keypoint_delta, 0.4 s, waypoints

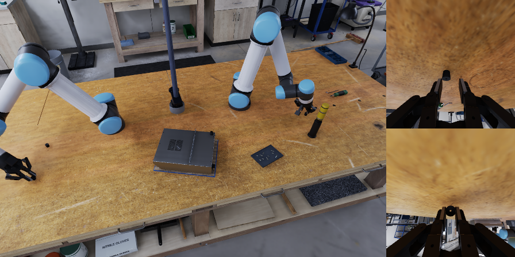R -828 963 691, 70 69 -20, 28 0 96, 17. L 682 947 1157, 35 86 36, -70 -1 72, 32. Camera 999, -1 69 73, 100 2 0

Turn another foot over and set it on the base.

R486526504524470499521470489 L500500500
